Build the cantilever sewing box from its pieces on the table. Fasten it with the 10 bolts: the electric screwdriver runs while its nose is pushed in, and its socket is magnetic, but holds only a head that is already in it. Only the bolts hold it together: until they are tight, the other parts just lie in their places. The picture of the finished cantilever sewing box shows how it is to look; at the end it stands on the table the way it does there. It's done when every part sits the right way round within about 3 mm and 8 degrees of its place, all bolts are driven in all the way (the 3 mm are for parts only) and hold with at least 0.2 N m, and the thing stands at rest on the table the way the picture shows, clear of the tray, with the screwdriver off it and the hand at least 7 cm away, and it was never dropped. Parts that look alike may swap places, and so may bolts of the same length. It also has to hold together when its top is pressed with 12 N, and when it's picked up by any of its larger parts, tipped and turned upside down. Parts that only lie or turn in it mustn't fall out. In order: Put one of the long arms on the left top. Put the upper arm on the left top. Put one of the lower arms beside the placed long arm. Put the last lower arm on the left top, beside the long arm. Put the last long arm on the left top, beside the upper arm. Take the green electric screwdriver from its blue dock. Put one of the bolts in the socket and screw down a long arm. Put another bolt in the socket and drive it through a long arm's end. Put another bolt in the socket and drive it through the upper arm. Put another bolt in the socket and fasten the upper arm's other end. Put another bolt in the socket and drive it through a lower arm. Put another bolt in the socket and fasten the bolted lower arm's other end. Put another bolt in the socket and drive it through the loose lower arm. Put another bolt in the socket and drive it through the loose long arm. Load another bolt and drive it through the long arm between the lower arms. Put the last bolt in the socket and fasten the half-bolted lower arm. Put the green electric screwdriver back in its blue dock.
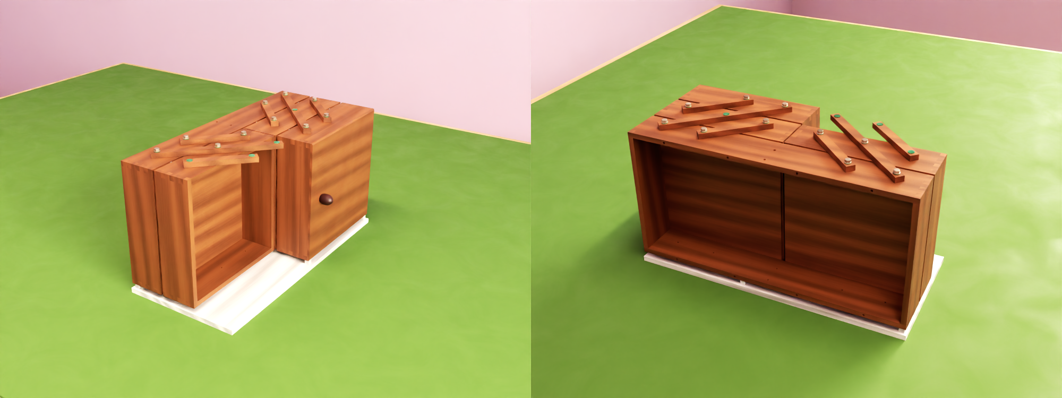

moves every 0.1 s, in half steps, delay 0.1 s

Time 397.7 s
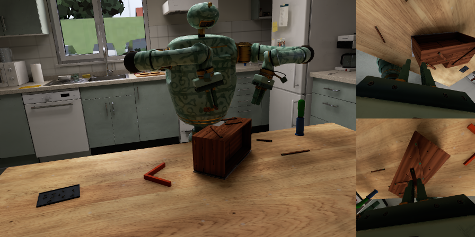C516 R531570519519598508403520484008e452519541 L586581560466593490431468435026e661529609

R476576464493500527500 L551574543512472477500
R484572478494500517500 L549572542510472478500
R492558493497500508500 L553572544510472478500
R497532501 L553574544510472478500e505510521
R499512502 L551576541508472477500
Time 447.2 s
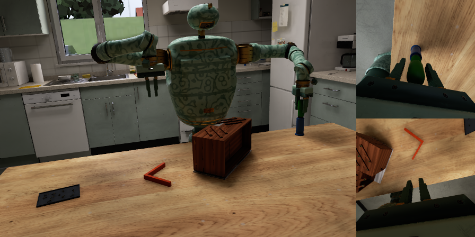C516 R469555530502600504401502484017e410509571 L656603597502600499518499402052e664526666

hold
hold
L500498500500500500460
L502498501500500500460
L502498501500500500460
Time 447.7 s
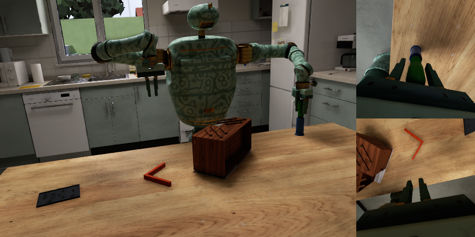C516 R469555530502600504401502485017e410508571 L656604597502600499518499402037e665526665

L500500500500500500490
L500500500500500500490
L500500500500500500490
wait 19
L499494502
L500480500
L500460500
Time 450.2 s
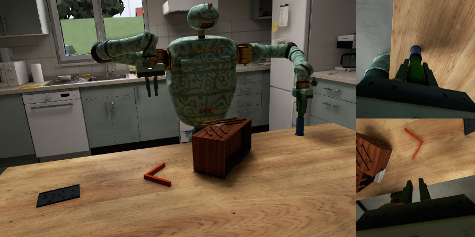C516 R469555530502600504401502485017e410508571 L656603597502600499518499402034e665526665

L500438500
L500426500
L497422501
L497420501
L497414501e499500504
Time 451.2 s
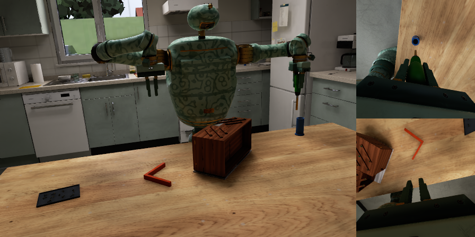C516 R469555530502600504401502485017e410508571 L647568592502600499518499402034e665524663

L405472450
L404472452e508486393
L404470452
L403470451e491478380
L404472452
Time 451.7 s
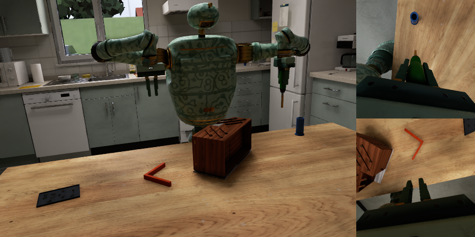C516 R469555530501600504401502485017e410507571 L622561579502600499518499402034e668521636

L405468450
L404468454
L403470456
L404470452
L407468451
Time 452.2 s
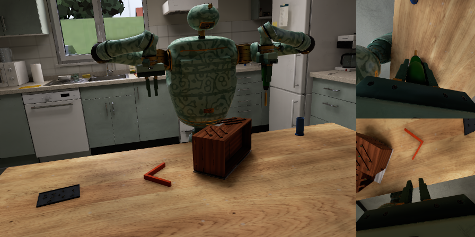C516 R469555530501600504401502485017e410508571 L598553567502600500518499402034e660516605

L406470453
L404472452
L404470452
L407470451
L406468453
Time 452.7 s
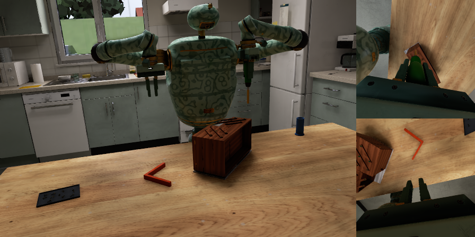C516 R469555530501600504401502485017e410508571 L573546555502600500518500402034e640509582

L406470455e408478449
Re500498500 L402470453
L403474451e401478463
L404474454
L414488460
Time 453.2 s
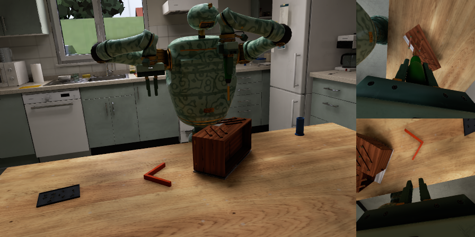C516 R469555530502600504401502485017e410508571 L549539542502600500518500402034e616502570

L432492464
L454500473
L479500486
hold
hold
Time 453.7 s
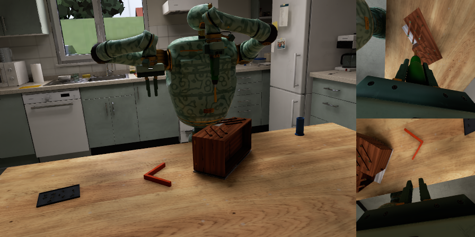C516 R469555530502600504401502485017e410508571 L536538536502600499518499402034e599500567

hold
L499498502
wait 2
B500498500
B501494500
B502487500
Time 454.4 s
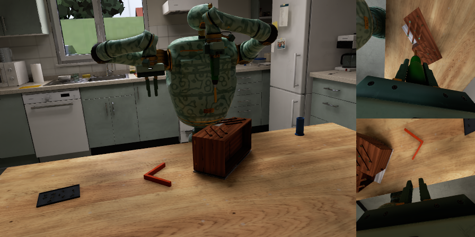C516 R469555530502600504401502485017e410508571 L536538536502600499518499402034e599500567

B502479500
B503472500
B504466500
B504460500
B505455500
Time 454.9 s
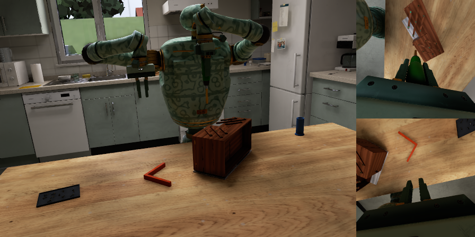C516 R457555526501600504401502485017e399508567 L525538532502600499518499402034e587500563

B506449500
B506446500
B506443500
B506441500
B507439500
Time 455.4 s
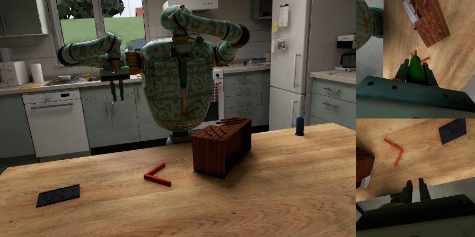C516 R432555518502600504401502485017e374508559 L499538524502600499518499402034e562500555

B507439500
B507441500
B506443500
B506445500
B506448500
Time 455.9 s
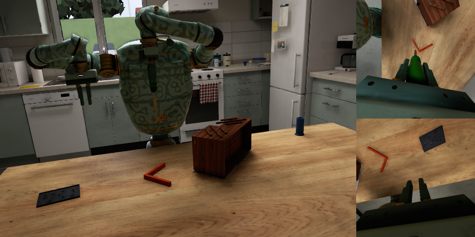C516 R403555509502600504401502485017e344508550 L470538514502600499518499402034e533500545

B505453500
B504458501
B504464500
B504471500
B503477500
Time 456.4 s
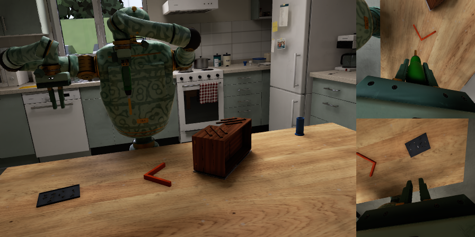C516 R380555501502600504401502484017e321508543 L447538507502600499518499402034e510500538

B501484500
B500492500
hold
hold
hold
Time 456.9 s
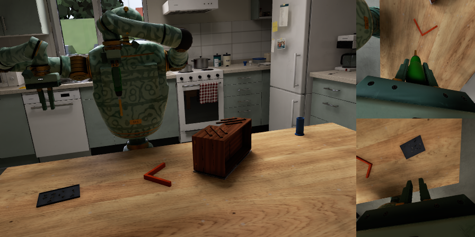C516 R373555499502600504401502484017e315508540 L440538505502600499518499402034e503500536

hold
hold
hold
hold
hold
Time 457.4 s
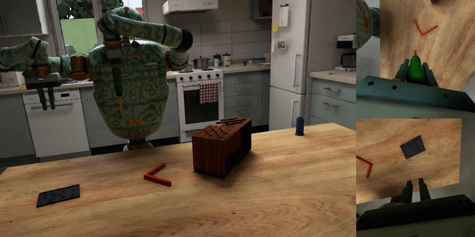C516 R373555499502600504401502484017e315508540 L440538505502600499518499402034e503500536

hold
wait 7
E508500
E530500
E555500
E569500
